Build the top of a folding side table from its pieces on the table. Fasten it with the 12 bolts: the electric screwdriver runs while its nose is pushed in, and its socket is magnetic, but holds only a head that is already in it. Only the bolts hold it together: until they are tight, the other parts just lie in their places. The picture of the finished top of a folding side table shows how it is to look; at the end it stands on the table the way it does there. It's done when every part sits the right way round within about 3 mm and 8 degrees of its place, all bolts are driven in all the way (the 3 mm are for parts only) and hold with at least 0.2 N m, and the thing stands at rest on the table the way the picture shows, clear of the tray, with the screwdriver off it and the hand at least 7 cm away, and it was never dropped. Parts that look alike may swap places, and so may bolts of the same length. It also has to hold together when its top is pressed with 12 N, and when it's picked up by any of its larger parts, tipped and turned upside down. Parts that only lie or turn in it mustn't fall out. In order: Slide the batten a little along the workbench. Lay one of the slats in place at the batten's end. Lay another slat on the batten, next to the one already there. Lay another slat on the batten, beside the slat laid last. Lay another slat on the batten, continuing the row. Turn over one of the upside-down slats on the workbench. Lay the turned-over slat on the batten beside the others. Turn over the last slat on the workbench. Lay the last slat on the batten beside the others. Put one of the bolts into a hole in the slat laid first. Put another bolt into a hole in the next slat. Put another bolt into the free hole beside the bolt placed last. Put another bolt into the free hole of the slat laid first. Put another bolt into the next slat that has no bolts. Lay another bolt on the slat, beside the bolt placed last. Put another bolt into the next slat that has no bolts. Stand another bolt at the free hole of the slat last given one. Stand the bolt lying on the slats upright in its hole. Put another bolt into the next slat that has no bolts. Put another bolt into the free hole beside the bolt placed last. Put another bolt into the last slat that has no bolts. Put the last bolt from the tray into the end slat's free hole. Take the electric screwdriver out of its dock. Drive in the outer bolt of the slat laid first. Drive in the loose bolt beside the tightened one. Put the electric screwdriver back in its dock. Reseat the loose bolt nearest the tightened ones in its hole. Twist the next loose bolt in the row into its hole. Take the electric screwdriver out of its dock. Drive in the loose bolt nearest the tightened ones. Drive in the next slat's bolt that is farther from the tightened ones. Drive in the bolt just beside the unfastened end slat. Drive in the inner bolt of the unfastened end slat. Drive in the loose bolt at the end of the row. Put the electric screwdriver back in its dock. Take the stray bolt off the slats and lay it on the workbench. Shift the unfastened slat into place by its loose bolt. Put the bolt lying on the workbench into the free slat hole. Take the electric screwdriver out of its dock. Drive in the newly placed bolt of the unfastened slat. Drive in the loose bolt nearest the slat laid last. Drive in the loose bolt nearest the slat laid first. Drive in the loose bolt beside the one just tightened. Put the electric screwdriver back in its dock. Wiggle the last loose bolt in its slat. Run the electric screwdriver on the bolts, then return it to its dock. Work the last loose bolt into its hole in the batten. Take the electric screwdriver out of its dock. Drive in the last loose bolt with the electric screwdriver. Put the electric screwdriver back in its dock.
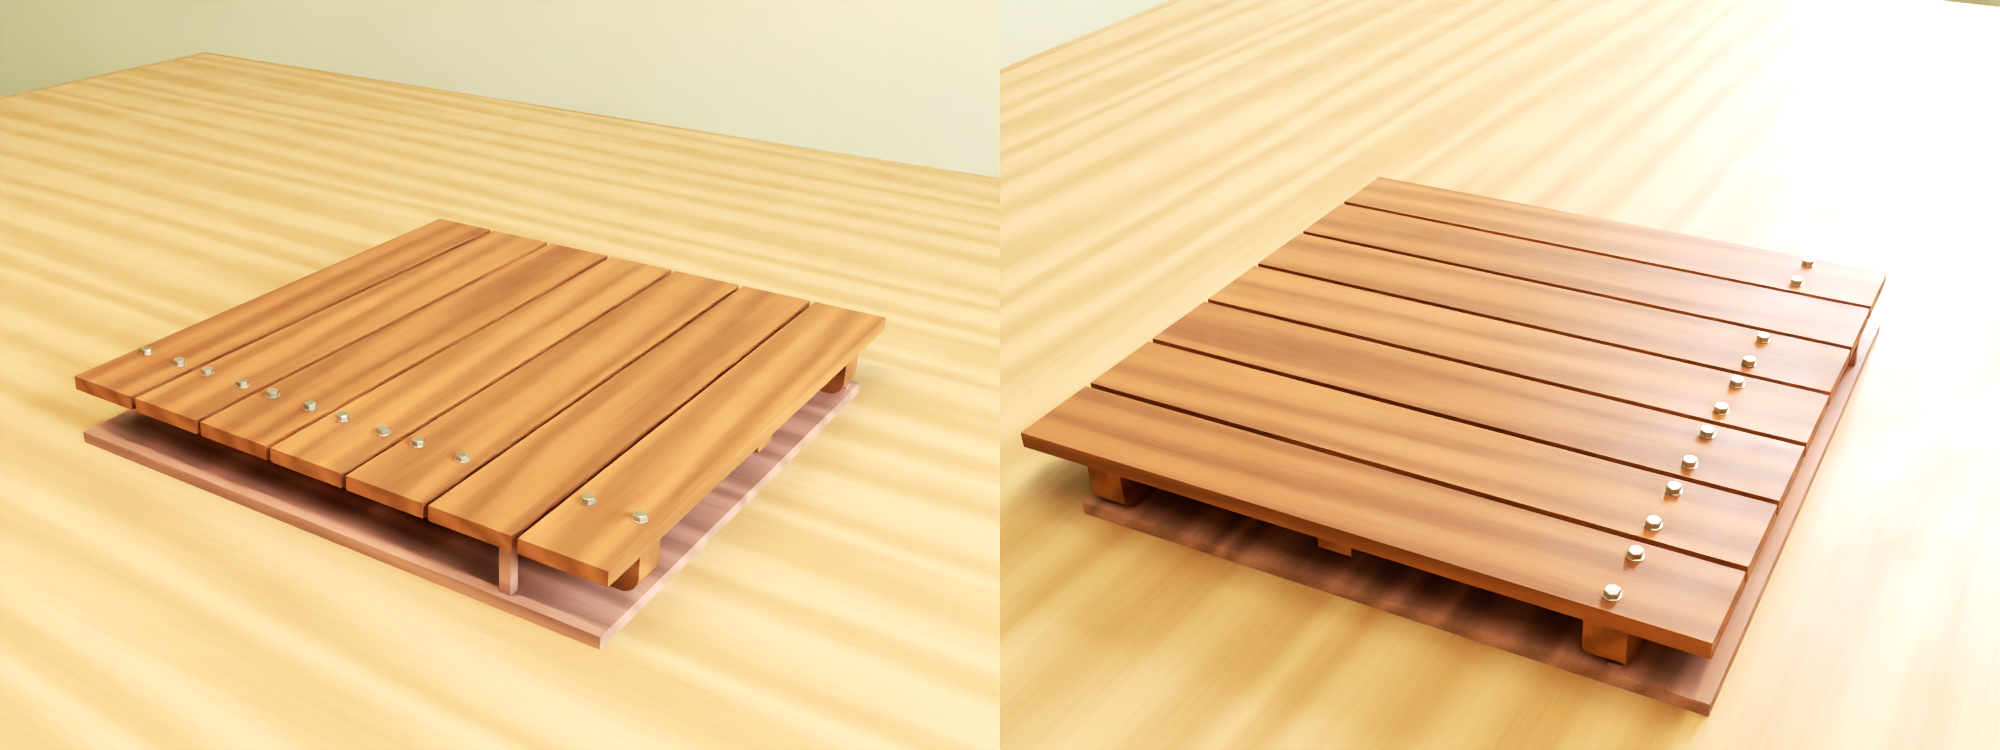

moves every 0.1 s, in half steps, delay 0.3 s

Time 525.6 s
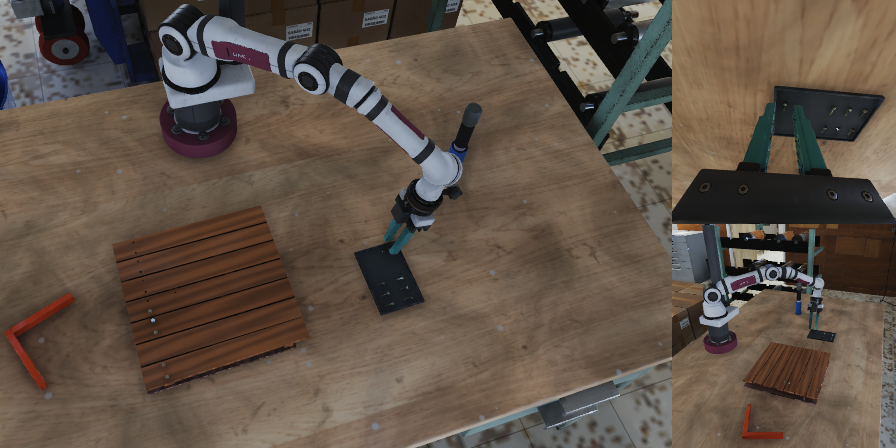C558 R555794419478597491534499406022

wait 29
R500500500500500500492
R500504498500502500500
R498510498500506500488
R495514497500506500500
R497514496500506500500
R500510498500506500500
R500508498500508500500
R501506496500514500500
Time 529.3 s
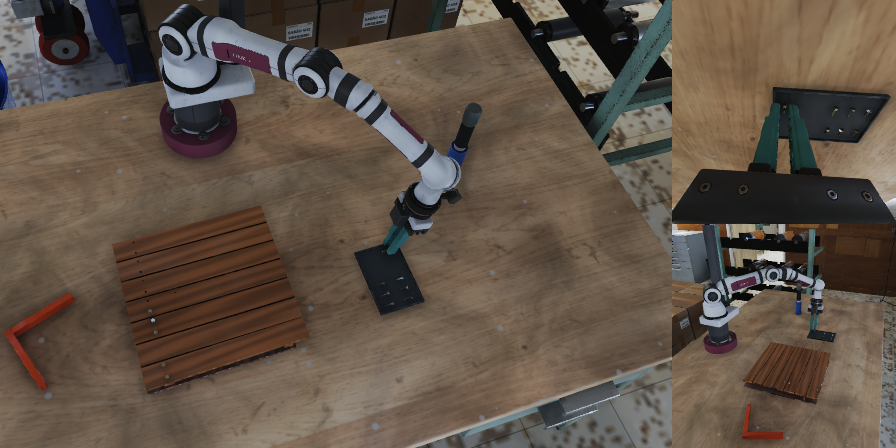C558 R555796418478597492530499405010

R501504494500520500500
R503504491498524500500
R502506489498526498500
R501506494498524498500
R501504496500520500500
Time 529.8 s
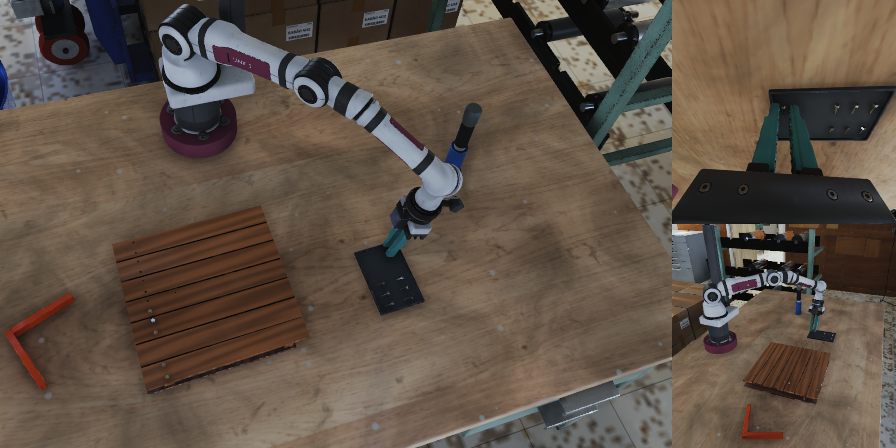C558 R555797418476597496516499401010

R500504498500512500500
hold
hold
hold
hold
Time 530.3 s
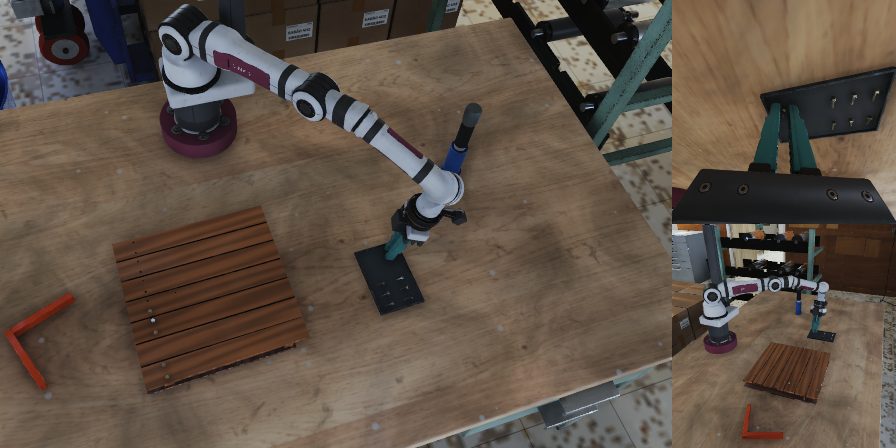C558 R555798417476597499501499400010

R498506500500500500490
hold
hold
hold
hold
hold
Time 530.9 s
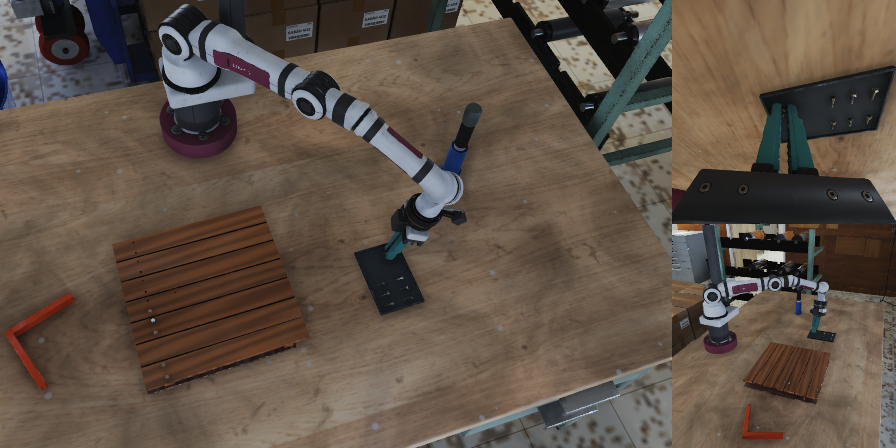C558 R555798417476597498501498400006

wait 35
R498504502
R498500502
R498496500
R493488493504500499500
R483480487508500499500
R467478477512500498500
R454478468517500495500
R438482460523500490500
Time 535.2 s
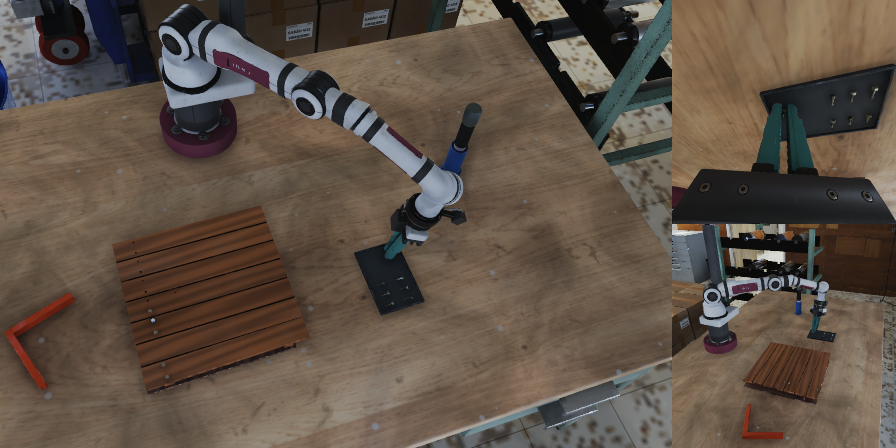C558 R554796416477597500501501400006

R425486455526500487500
R416486452527500483500
R413488455527500479500
R413488459524502475500
R412488461522502474500
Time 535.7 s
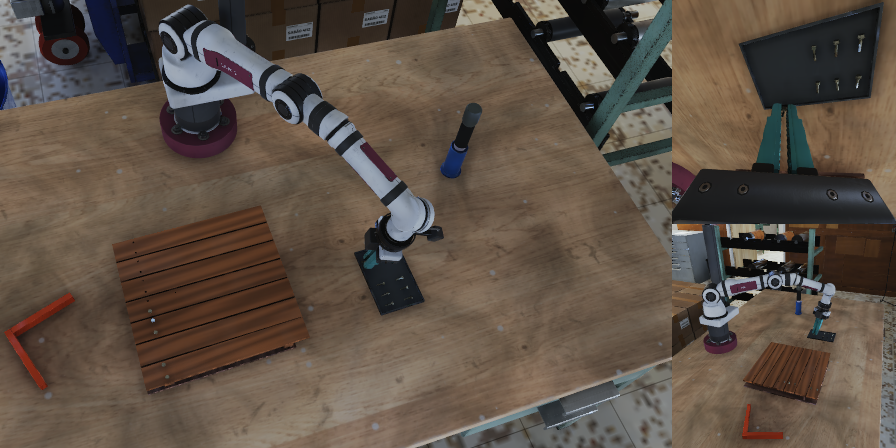C558 R538791405486597519502520402006

R410486463519504470500
R408484466516504467500
R409484470512506463500
R408486474509508462500
R406486476505510460500
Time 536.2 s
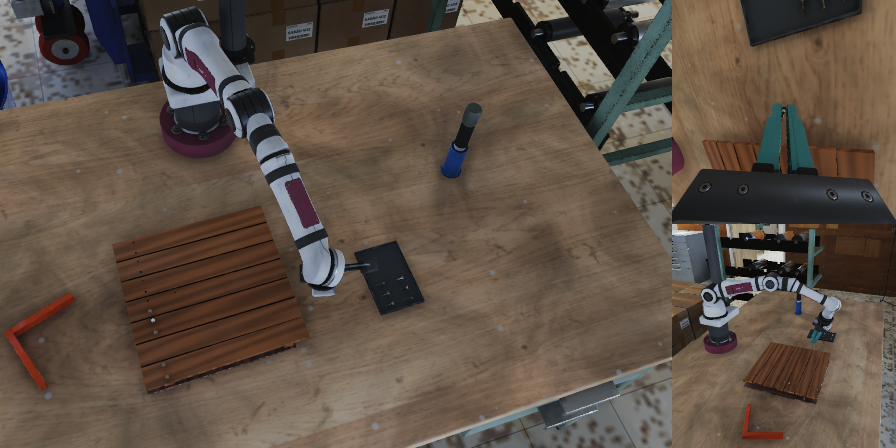C558 R515788394512591539508538408006

R405488479501510459500
R403490481497512460500
R405490483493516459500
R404488485487518460500
R402490487483520460500
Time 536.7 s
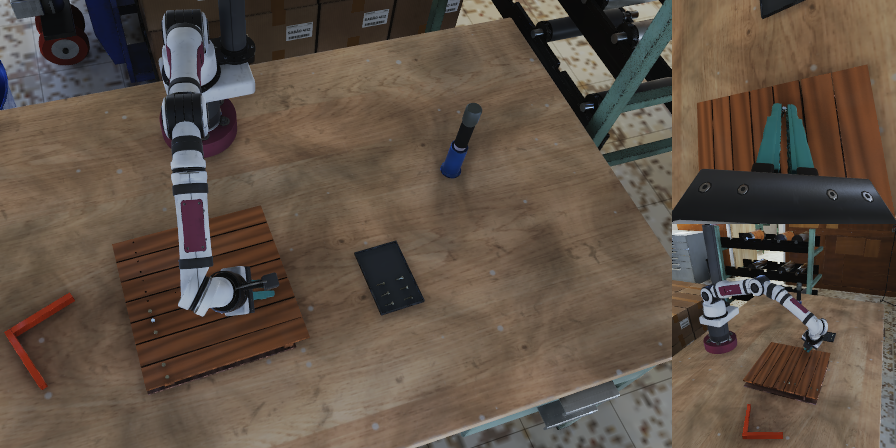C558 R489784386549577540515538409006

R401492492481522463500
R399492494477526465500
R402492497474528470500
R406494499473528474500
R417504501474526480500
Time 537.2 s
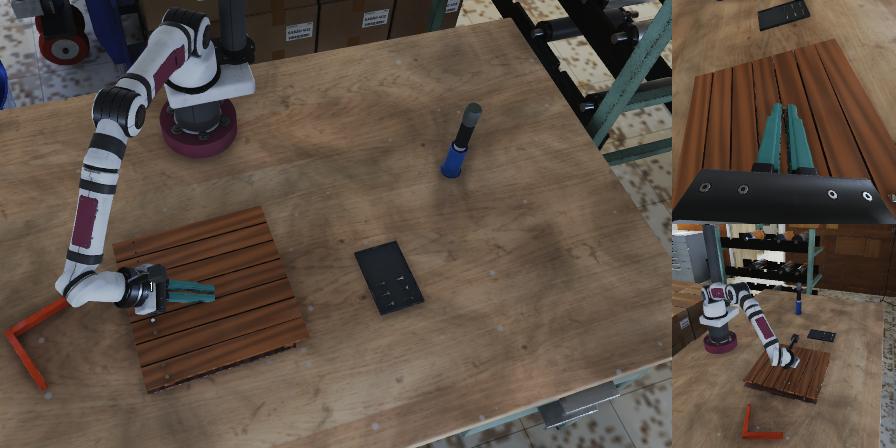C558 R463781382581557517507519402006

R431512500479522485500
R451516501486516490500
R468518502491510496500
R484516503494506499500
R496514503498502500500
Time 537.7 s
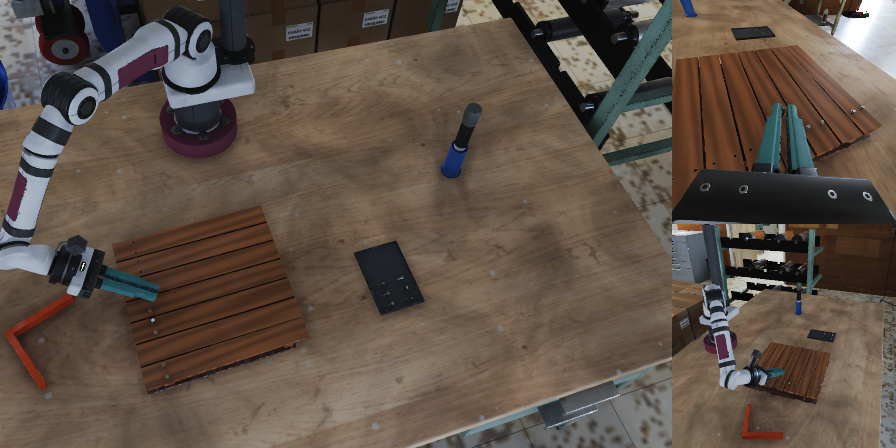C558 R441782381591539485485498401006

hold
hold
hold
hold
hold
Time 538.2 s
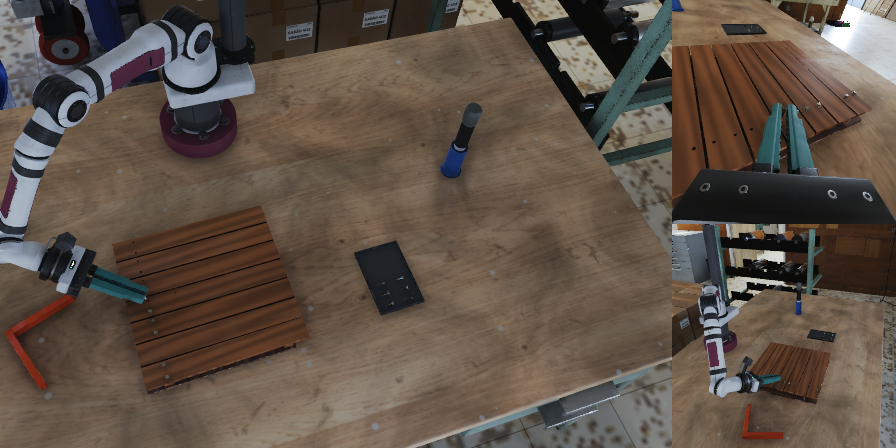C558 R438785382591537481481494402006

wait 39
R500504500
R498506500
R498508500
R500506500
R500504500
R502504500
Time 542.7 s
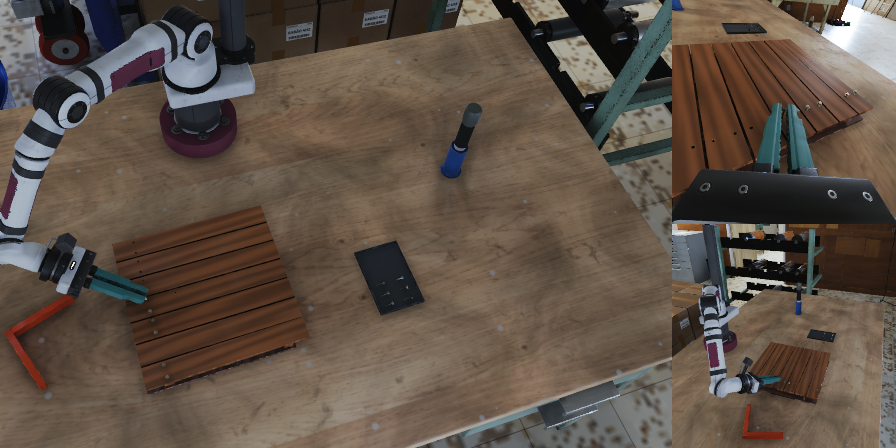C558 R437786382591537481481495402006

R502504500
R502504502
hold
R500502500
hold
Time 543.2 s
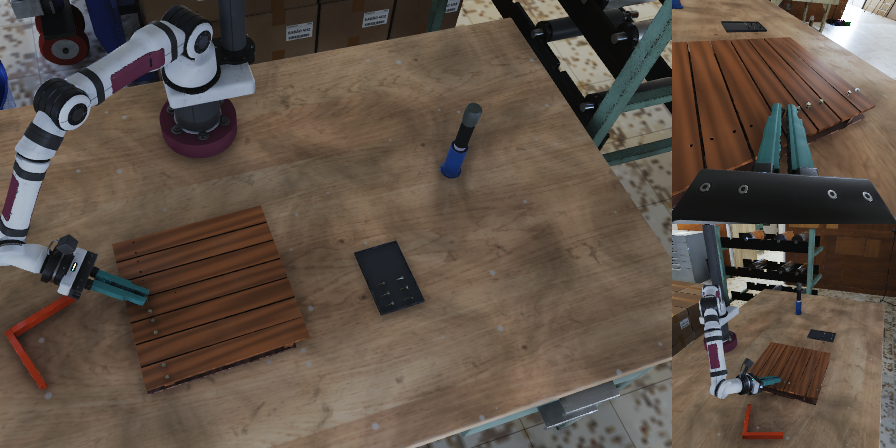C558 R438787382591537481481495402006

R500502500
hold
hold
R500502500500500500500
hold
